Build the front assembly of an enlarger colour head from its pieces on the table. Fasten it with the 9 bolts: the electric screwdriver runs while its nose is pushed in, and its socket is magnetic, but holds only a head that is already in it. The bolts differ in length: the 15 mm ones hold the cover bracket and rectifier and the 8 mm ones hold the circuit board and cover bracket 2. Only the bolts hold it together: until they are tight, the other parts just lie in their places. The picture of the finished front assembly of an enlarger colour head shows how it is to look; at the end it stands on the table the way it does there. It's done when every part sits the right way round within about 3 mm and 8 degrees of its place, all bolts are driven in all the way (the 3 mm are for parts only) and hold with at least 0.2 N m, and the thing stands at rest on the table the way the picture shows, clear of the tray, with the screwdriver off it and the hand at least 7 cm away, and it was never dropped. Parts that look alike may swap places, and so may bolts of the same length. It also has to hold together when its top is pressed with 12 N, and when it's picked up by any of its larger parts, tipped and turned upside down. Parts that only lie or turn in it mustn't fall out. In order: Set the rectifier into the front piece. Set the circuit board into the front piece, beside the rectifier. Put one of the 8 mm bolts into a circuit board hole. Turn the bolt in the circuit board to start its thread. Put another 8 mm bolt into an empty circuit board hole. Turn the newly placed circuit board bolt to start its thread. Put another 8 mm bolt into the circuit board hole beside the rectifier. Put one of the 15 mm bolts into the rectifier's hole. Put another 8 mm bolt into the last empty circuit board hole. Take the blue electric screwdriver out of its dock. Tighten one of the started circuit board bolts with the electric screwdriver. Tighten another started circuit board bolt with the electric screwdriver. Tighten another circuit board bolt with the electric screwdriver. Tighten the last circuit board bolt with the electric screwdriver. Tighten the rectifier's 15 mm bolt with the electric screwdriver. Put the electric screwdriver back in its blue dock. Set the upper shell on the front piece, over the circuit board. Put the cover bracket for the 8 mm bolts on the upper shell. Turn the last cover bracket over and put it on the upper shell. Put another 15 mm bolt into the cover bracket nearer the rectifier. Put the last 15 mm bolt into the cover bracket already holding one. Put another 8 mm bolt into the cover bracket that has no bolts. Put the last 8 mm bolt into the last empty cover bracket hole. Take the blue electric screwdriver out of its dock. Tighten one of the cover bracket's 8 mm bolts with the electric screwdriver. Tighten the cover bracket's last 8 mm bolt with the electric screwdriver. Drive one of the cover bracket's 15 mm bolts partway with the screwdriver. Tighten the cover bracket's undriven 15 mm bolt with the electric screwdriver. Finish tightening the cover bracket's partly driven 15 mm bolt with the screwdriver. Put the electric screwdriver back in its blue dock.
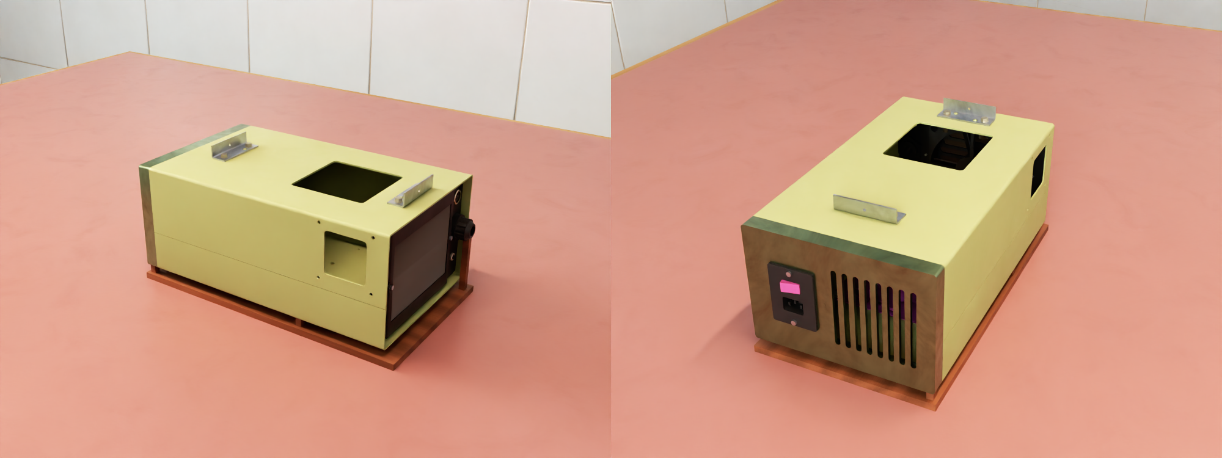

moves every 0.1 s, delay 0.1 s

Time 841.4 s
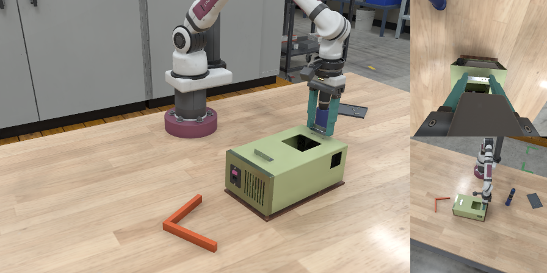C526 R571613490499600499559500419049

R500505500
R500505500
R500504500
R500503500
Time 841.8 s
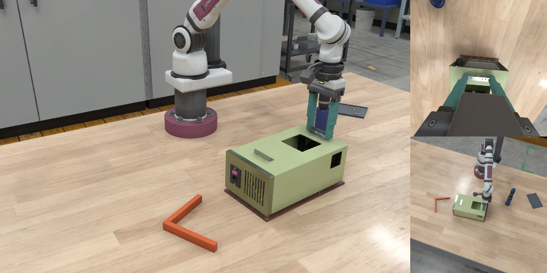C526 R571616490498600498559500419049

R500502500
hold
hold
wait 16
R500501500500500501515
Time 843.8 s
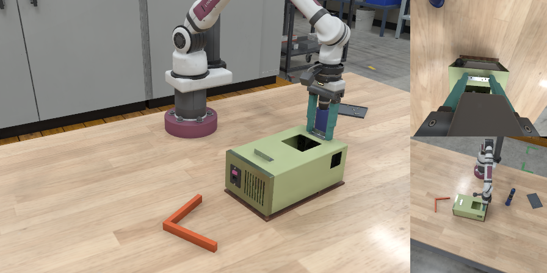C526 R571616490498600498559500419049

R500501500500500501510
hold
hold
hold
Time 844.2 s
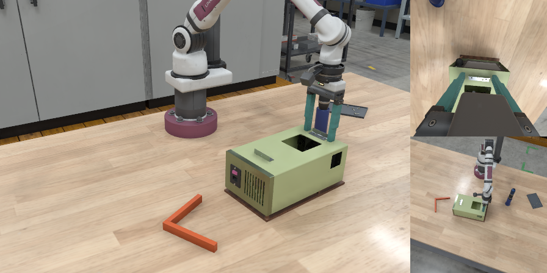C526 R571616490497600498559500419059

hold
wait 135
R500495500
R500489500
R502479502500499500500
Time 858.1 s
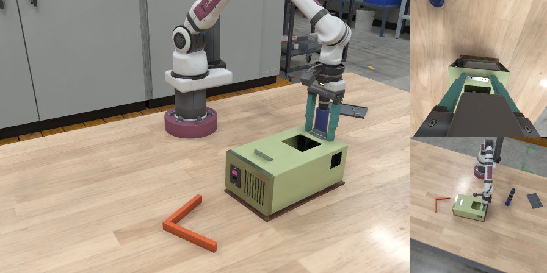C526 R571615490497600498559500419059

R506472506500498500492
R516476517500495499500
R527488529501491499500
R534499539501489500492
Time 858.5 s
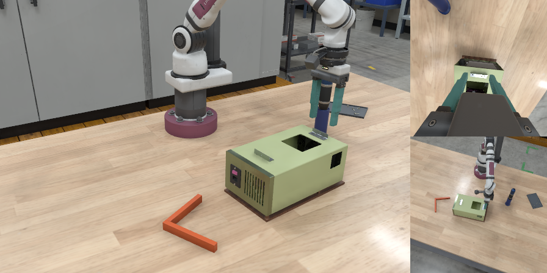C526 R576606494498600497563499422051

R536504543501488500500
R536505544501488499492
R535506544501488498500
R534506544501488498492
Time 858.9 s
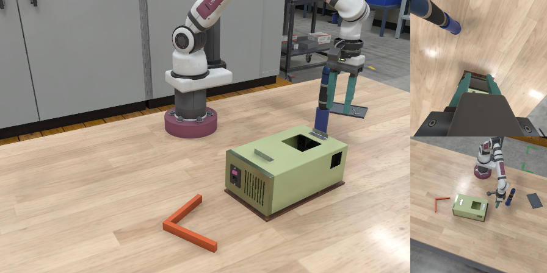C526 R590607512498600498575500434035

R534505544501488498500
R533505545501488498492
R532506547501487498500
R530509548500487497493
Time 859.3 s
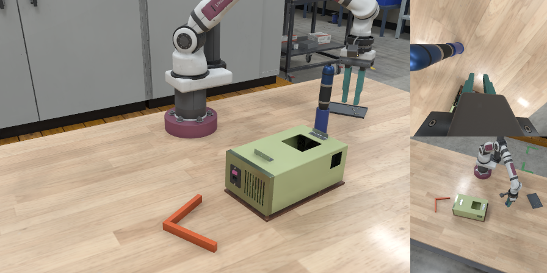C526 R603609530500600498585499448019

R528512549500487497500
R524514551500488497500
R522516552500488497500
R519517552500487496500
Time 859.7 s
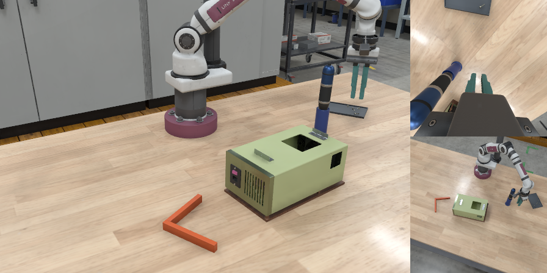C526 R614614550503600497593496464012

R517517551501487496500
R516518551501487496500
R516519551500487495500
R515519552500487495500
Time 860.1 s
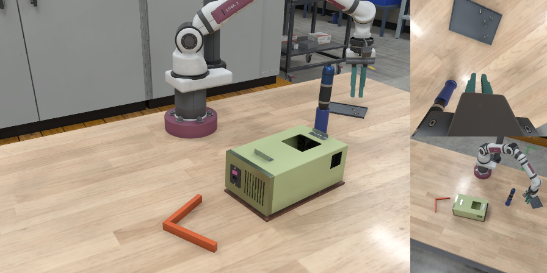C526 R620621571508600497598492481012

R514518553500487495500
R513518551500488496500
R513519547500489495500
R511522536501491496500
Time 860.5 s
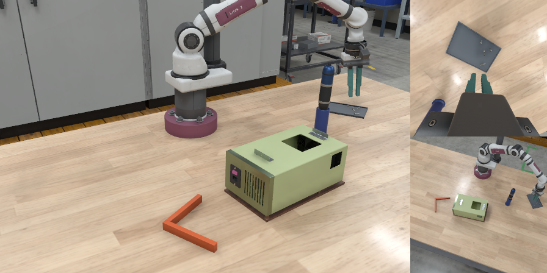C526 R625628592514599498599486499012

R509525523501494497500
R507524512501497498500
R505520505
R503513502
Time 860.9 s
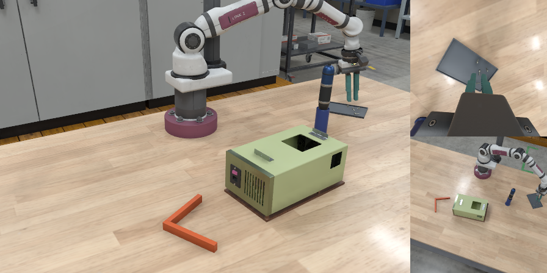C526 R629637601517599499598483506012

hold
R501501500
hold
hold
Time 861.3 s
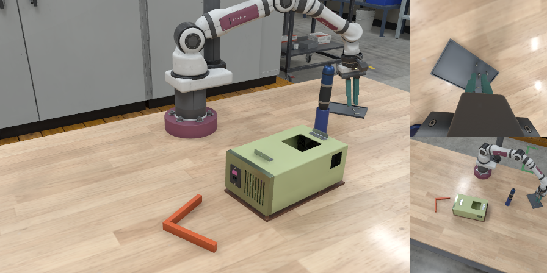C526 R629639601517598500598483506012

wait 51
R500502500500499500500
R501504500500498500500
R502507499500496500500
R502508499500495500500
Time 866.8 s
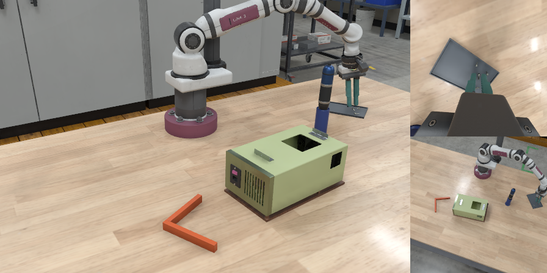C526 R629640601517598500598483508012

R502508499500496500500
R501505500500497500488
hold
R500501500
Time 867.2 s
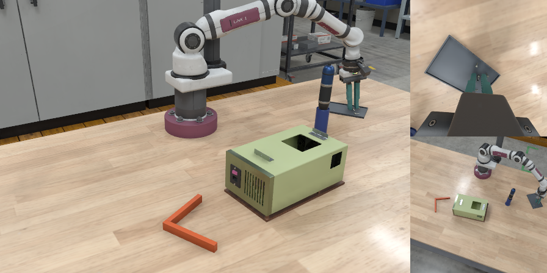C526 R630643601517599501598483513007

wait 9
R500499500
R500495499500499500500
R500492498500496500500
R500494496500491500500
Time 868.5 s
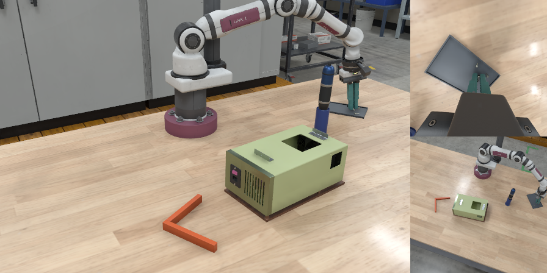C526 R630642600517598501597483514006

R499497495500486501500
R499498494500483501500
R498499493500483500500
R498500493500483500500
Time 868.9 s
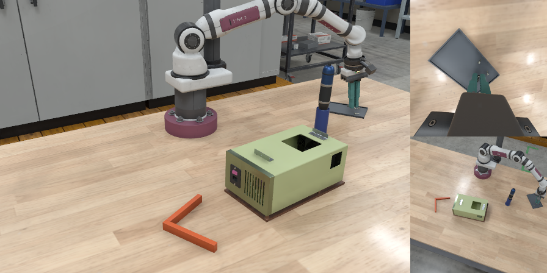C526 R630641598516599505593483534006

R498501493500484500500
R498503494500486500500
R498505495500489499500
R499506498
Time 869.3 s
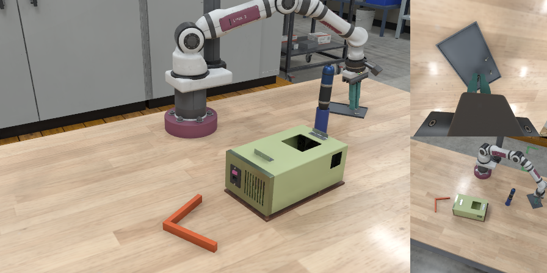C526 R628641596515599508583483552006

R500505499500498500514
R500504500500499500506
hold
hold
